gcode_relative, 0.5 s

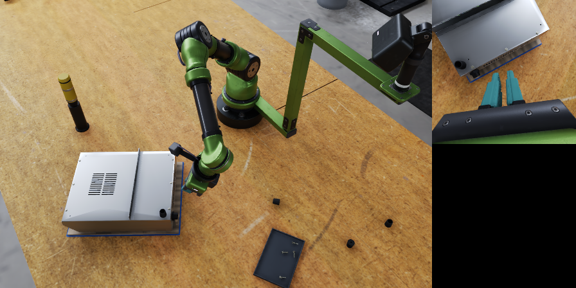R 355 245 117, 14 -43 -89, -78 -60 17, 14. Camera 634 804 997, -36 -55 -75, -83 56 -1

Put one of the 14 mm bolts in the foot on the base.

G91 G1 X-53.1 Y106.0 Z-19.9 A9.6 B4.6 C8.0 S12.9
